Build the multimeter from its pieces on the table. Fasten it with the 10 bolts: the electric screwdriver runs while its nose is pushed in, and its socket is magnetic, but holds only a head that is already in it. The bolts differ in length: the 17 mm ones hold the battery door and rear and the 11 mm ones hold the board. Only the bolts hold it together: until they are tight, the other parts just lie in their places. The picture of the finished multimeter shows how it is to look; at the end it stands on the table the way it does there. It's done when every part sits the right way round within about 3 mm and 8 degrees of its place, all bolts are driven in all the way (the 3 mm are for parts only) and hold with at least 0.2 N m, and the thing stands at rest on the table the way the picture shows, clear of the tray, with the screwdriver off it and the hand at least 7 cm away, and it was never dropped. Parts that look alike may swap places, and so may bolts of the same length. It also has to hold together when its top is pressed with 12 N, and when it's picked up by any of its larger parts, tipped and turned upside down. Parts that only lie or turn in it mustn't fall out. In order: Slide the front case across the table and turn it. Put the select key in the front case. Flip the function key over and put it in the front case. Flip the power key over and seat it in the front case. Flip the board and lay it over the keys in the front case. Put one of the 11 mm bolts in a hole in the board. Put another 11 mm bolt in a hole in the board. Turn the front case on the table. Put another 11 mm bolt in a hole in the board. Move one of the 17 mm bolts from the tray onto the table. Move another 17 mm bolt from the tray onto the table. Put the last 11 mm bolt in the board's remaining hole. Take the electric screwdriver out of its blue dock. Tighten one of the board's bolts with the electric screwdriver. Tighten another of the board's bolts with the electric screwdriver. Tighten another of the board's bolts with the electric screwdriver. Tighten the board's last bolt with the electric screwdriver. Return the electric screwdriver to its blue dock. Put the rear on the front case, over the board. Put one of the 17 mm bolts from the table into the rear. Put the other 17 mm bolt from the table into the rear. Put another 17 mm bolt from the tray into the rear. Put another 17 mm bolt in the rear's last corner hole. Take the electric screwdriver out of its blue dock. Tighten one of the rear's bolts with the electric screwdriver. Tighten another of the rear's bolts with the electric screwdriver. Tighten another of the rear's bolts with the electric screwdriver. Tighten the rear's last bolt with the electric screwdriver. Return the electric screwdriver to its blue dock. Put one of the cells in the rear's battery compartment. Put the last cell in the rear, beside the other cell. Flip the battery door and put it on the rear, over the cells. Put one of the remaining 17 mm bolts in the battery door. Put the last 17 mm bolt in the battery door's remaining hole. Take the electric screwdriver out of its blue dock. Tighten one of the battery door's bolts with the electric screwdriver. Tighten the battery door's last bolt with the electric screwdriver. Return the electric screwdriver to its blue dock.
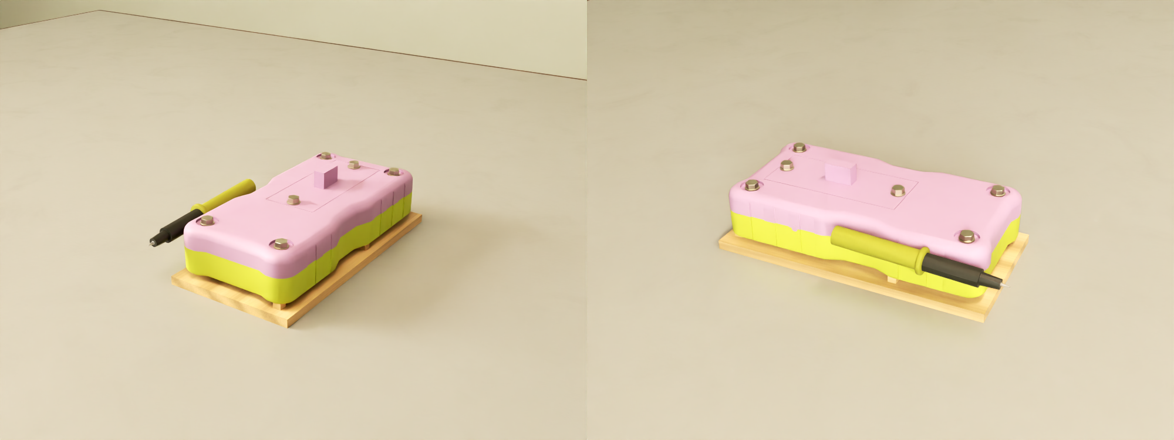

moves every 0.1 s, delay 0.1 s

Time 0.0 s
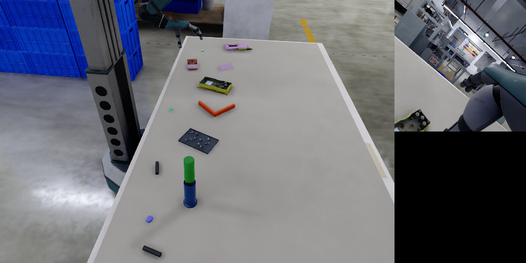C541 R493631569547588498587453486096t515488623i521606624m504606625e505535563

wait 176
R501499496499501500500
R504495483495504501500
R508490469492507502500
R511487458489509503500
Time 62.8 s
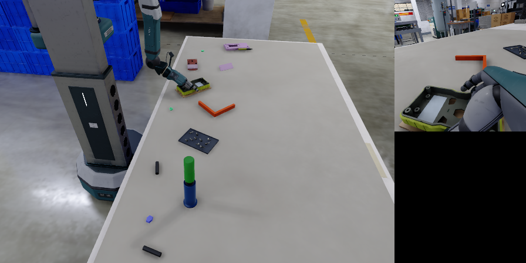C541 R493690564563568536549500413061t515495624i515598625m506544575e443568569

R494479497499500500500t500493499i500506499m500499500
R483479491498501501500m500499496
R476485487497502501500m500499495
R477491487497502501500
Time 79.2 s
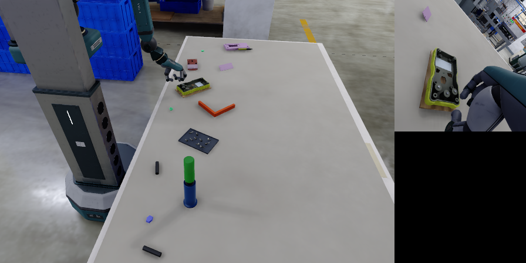C541 R474679556500600497600500502014t517526606i517567608m506543574e428540553

R509499554500487500500
R509500555500487500500
R509500555500487500500
R508500555500488500500
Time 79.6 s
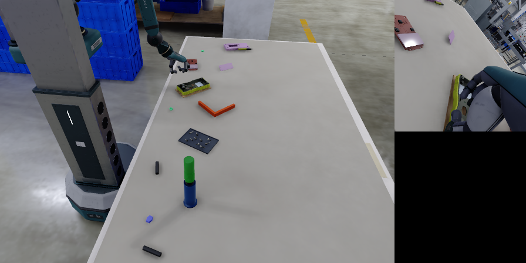C541 R478679577501600496598500522014t517526606i517567608m506543574e428541566

R507500554500489500500
R507500554500489499500
R507500553500489499500
R508500553500489500500
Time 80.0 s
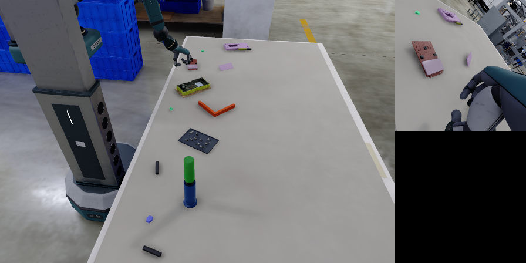C541 R481679596501600496593501536014t517526606i517567608m506543574e427543577

R508500554500490500500
R508500554500490499500
R507500553500491499500
R508499553500491500500
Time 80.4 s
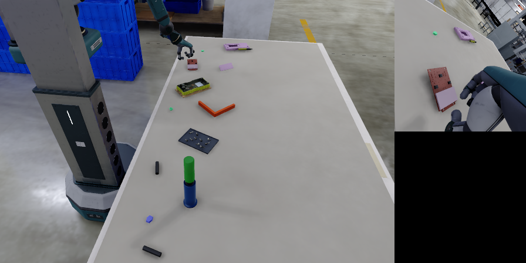C541 R486679621503600495586500551014t517526606i517567608m506543574e426548587

R508499552500492500500
R507500549500493499500
R505500540500494499500
R502500522
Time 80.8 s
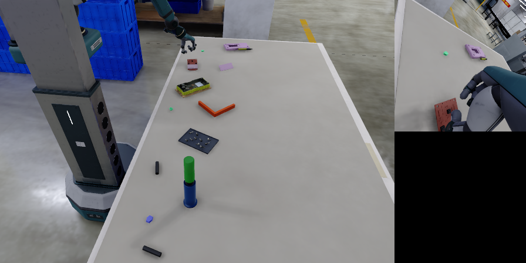C541 R490679641503600495579501561014t517526606i517567608m506543574e424554596

R500500507
hold
hold
hold
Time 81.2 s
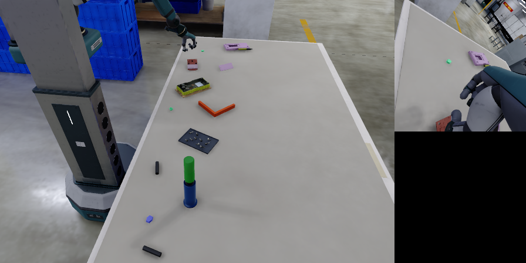C541 R490679647504600495577500563014t517526606i517567608m506543574e424556599

B497500500
B491500500
B483500500
B474500500
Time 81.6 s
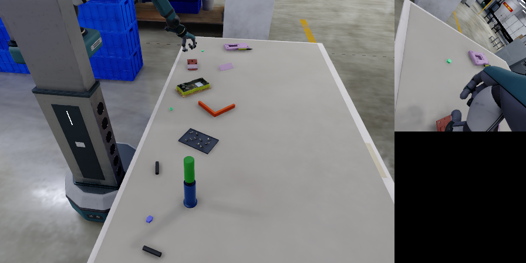C541 R490679647504600495577500563014t517526606i517567608m506543574e424556597

B465500500
B458500500
B451500499
B445500499
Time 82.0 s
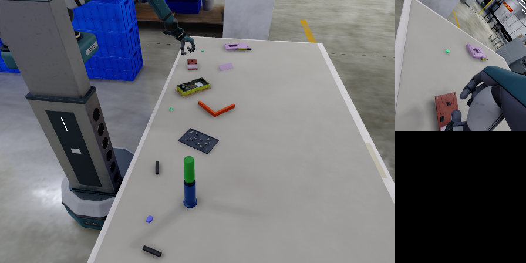C541 R488679635504600495577500563014t517526606i517567608m506543574e422556584

B440500500
B435500500
B431500500
B427500500
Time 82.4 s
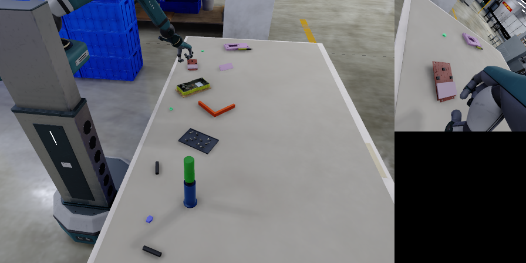C541 R485679612504600495577500563014t517526606i517567608m506543574e418556560

B426500501
B425500500
R500500500500500500500 B426500500
B427500500
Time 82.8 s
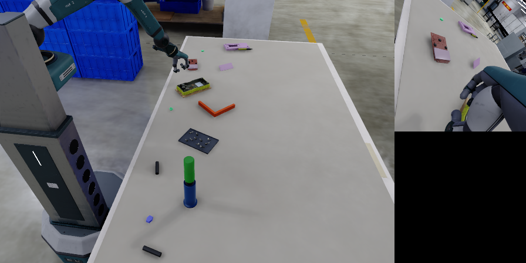C541 R479679578504600495577500563014t517526606i517567608m506543574e413556530

B430500501
R500500501 B433500500
B437500500
B442500500
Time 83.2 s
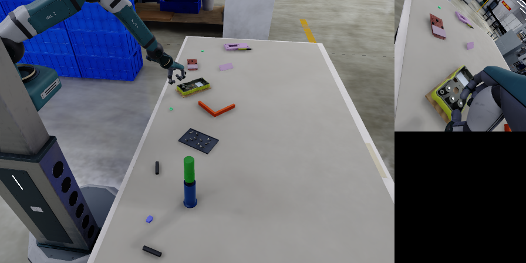C541 R475679549504600495577500563014t517526606i517567608m506543574e409556501

B448500500
B454500500
B461500500
B469500500
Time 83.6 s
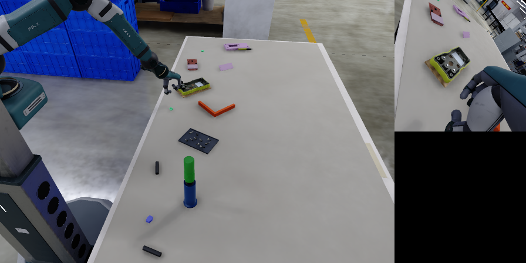C541 R472679527504600495577500563014t517526606i517567608m506543574e405556479

B478500500
B487500500
hold
hold
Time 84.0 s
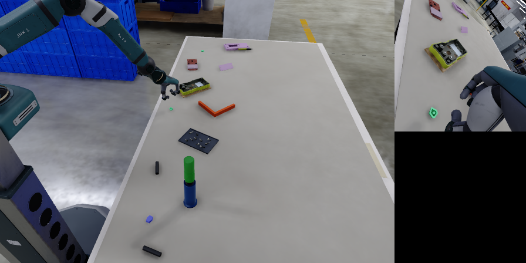C541 R470679517504600495577500563014t517526606i517567608m506543574e404556469

hold
R500500500
hold
hold
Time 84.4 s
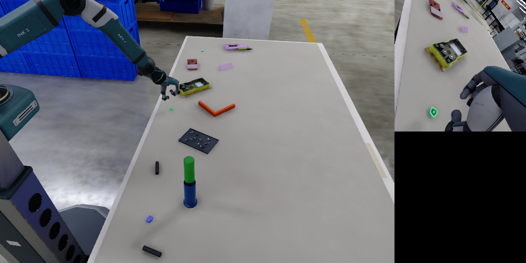C541 R470679517504600495577500563014t517526606i517567608m506543574e404556469

hold
hold
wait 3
R499504500
R499513501
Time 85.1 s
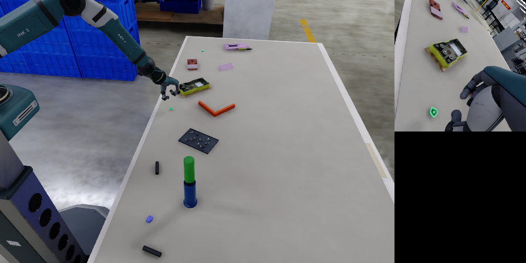C541 R470679517504600495577500563014t517526606i517567608m506543574e404556469

R498516501
R499511501
hold
hold
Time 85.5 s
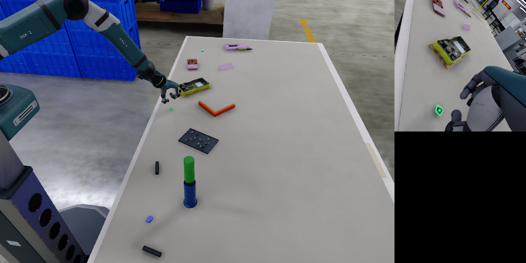C541 R470684518504600495577500563014t517526606i517567608m506543574e405560470

hold
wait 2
R499505500
R498514501500500500500
R498522502
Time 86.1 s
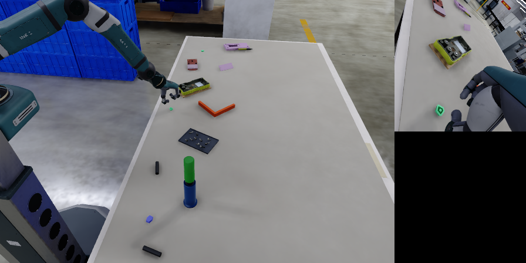C541 R470685518504600495577500563014t517526606i517567608m506543574e405560470

R498526503
R498525502
R499520501
R499513500
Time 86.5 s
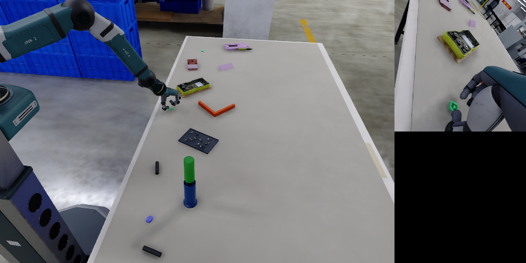C541 R469696519503600495577500564014t517526606i517567608m506543574e407568472

hold
hold
hold
R500500500500500500500t500505500i500495500
hold
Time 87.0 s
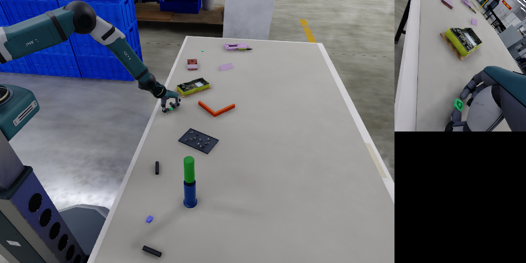C541 R468698519504600495577500564014t517526606i517567608m506543574e407571472

Ri501495500
Ri501495500
Rt500501500i500495500
Rt500502500i500495500
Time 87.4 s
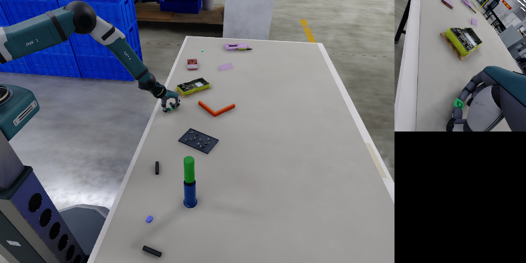C541 R468698519504600495577500564006t517531606i518561608m506543574e407571472

Rt500499500i500499499
Rt501501499i501498498m500500499
Rm500500497
Rt500503499i500497499
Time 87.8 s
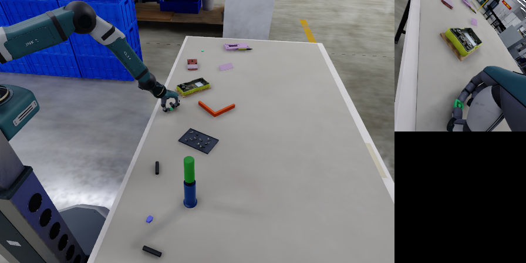C541 R469698519504600495577500564005t517531606i518559608m506543574e407571472

Rm500500497
Rm500500497
Rm500500497
Rm500500497
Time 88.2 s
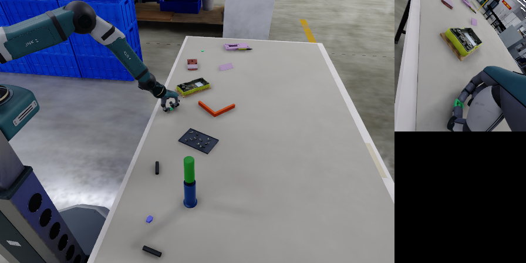C541 R468698519504600495577500564003t518533606i518559608m506543570e407571472

Rm500501498
hold
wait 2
Ri501496498
R500499500
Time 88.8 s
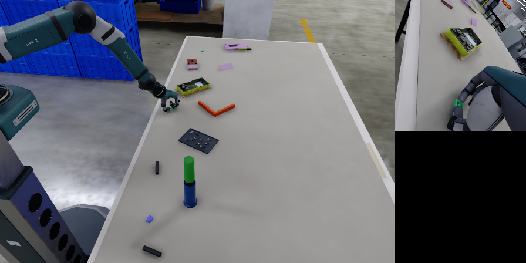C541 R468698519504600495577500564004t518533606i518559608m506544566e407571472

R500492500
R500483499
R500475499
R500472500
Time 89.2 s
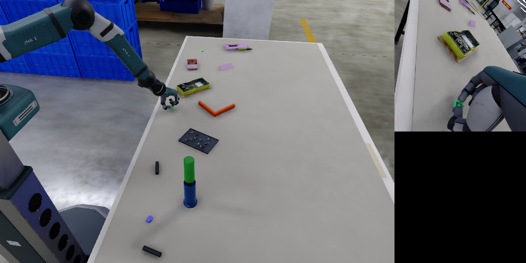C541 R468693518504600495577500564004t518533606i519559608m506544566e406568472

R500480501
Ri500497499
R500499500
hold
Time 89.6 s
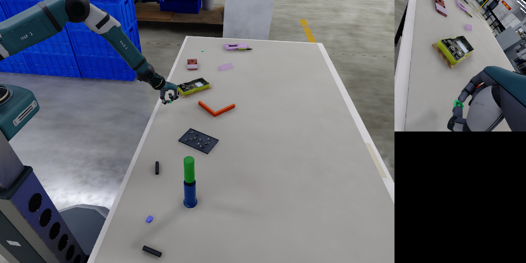C541 R468687519504600495577500564004t518533606i518559608m506544566e405562471

hold
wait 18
R503494501
R507485502500501500500
R517483505
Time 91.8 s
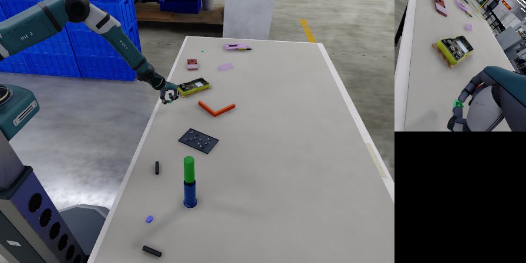C541 R469686519504600495577500564004t518533606i518559608m506544566e405561470

R530490509500502501500
R540498513500503501500
R544500514501503501500
R543500513501503500500
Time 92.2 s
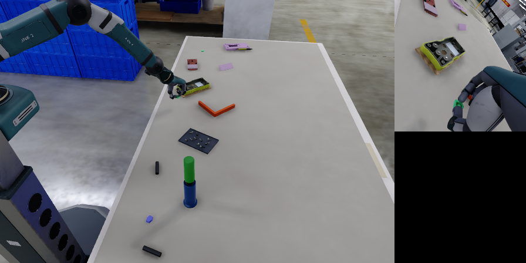C541 R478681521503600495579501562004t518533606i518559608m506544566e407565470

R540499512500503500500
R530500509
R514500504
hold
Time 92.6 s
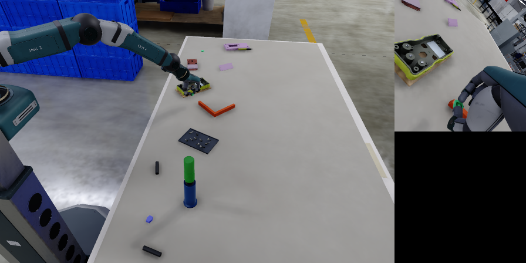C541 R495681527501600495581502559003t518533606i518559608m506544566e411581470

hold
R500500500
Rt499501499 B501500500
R500500500 B510500500
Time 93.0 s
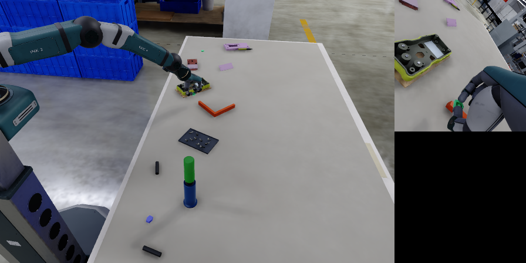C541 R497681527502600495581501558003t518533606i518559608m506544566e411582470

B525500500
R500501502500500500500 B541500501
R500502504 B551500501
B556500501
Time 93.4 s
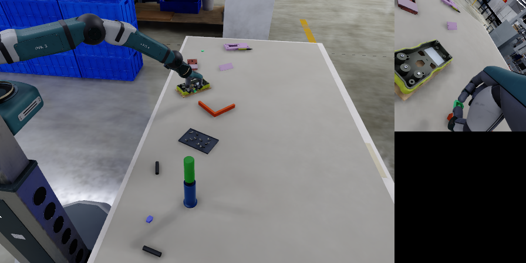C541 R498681536502600496581501558003t517533606i518559608m506544566e412582479

B554500501
B546500501
B533500501
B517500500
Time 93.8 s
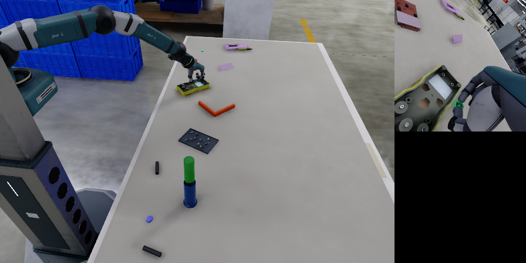C541 R501682559502600495581501559003t517533606i518559608m506544566e415582500

R500499497
hold
hold
hold
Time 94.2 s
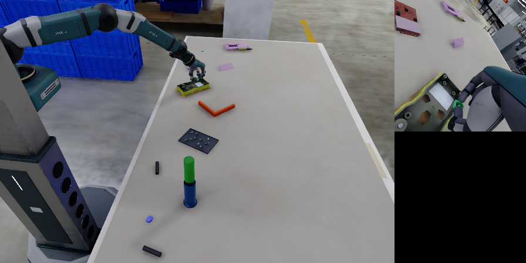C541 R502681562502600496581501559003t517533606i518559608m506544566e416582504

hold
hold
hold
hold
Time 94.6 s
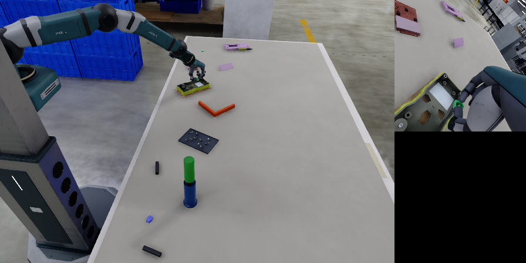C541 R501682562502600496581501559003t517533606i518559608m506544566e416582504

hold
hold
hold
R499506500
R499512499
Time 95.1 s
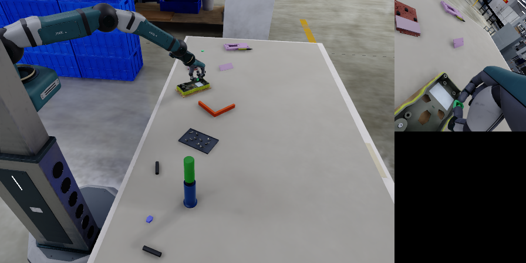C541 R502682562502600496581501559003t517533606i518559608m506544566e416582504

R499515499
R499514499
R499509499
hold
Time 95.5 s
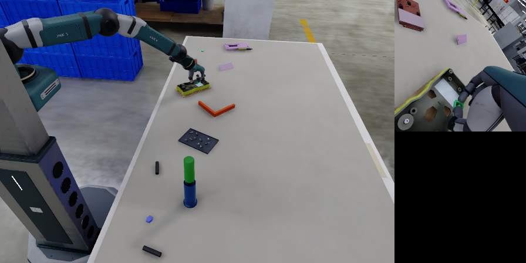C541 R501687562502600495581501559003t517533606i518559608m506544566e416586504

hold
hold
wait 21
Rt500501498
hold
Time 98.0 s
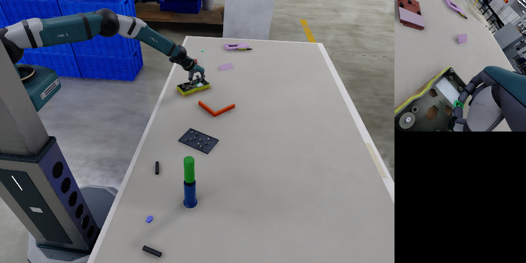C541 R501688562502600496581501559003t517533606i518559608m506544566e416587504

R499503500500501500500
R499508500501501501500
R499512500t500501499
R499512500501501501500
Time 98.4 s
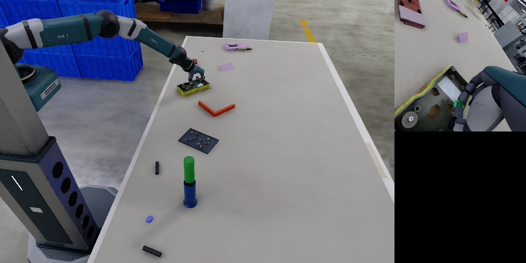C541 R501690562501600496582502558004t517533606i518559608m506544566e416588505

R499509500
hold
R500500500500500500500
hold
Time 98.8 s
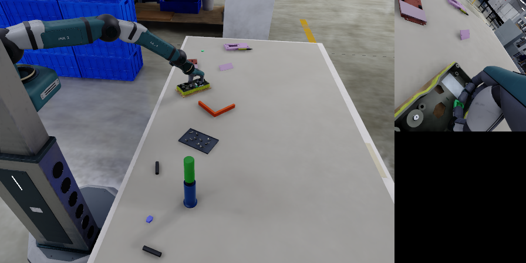C541 R500693562500600496582502557004t517533606i518559608m506544566e416591505

hold
R500500500
R500502500
R500503500
R500503500
R501502500
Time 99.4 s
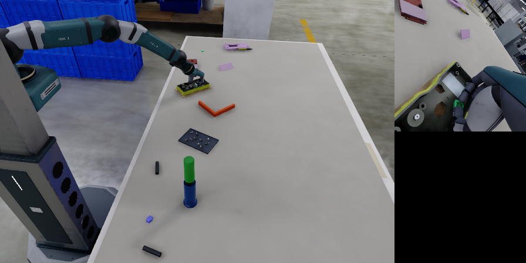C541 R500694562500600496582502557004t517533606i518559608m506544566e416592505

hold
hold
R500499501
R499499501
hold
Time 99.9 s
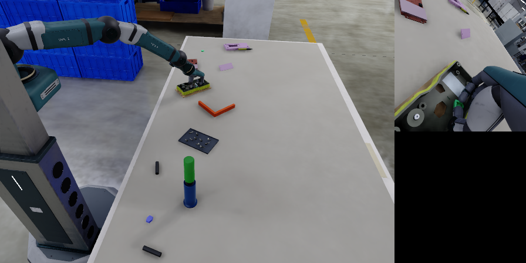C541 R501694562500600496582502557004t517533606i518559608m506544566e416593504

R499500499
hold
R501500499
hold
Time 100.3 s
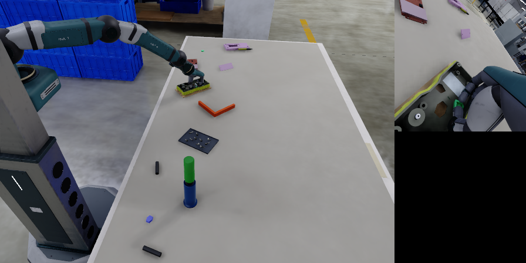C541 R500694562500600496582502557004t517533606i518559608m506544566e416592504

R501500500
R501500501
hold
R500500502t500501500
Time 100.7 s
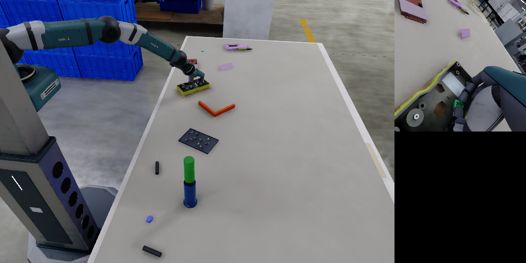C541 R501694562500600496582502557004t517533606i518559608m506544566e416593504

R499500502
R498500501
R497500499t500501499
R498500498
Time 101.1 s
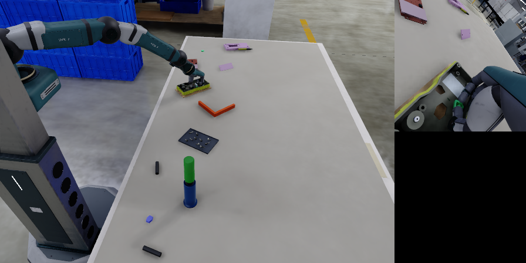C541 R501694562500600497582502557004t517533606i518559608m506544566e416593505

hold
R500500498
R501500498
R502500499
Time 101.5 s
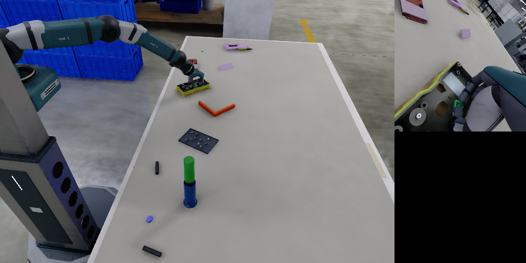C541 R500694562500600496582502557004t517533606i518559608m506544566e416592505

R502500500
R502500501
hold
R500500501
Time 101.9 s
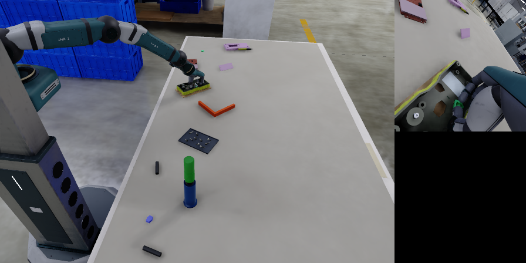C541 R501694561500600496582502557004t518533606i518559608m506544566e416593504

R499501501
hold
hold
hold
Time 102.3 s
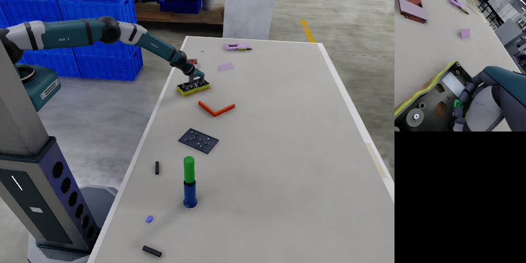C541 R501694562500600496582502557004t517533606i518559608m506544566e416593504

hold
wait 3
Ri500499499
Rt500499500i500501500
Rt500497501i500503500
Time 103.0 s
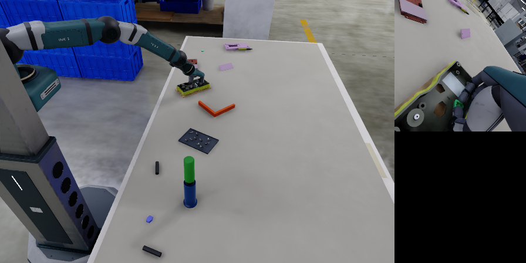C541 R501694562500600496582502557004t517533606i518559608m506544566e416593504

Rt500496501
Rt500497500
R500499500t500499500i499503500m500500502
Rt500498500i499505500m500499504
